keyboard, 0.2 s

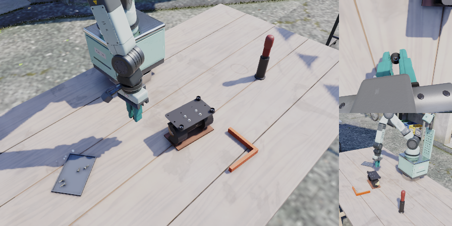R -121 706 693, 0 100 0, 75 0 -66, 17. Camera 814, 0 71 71, 100 1 0

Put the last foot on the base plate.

> d43 r14 q4 x16
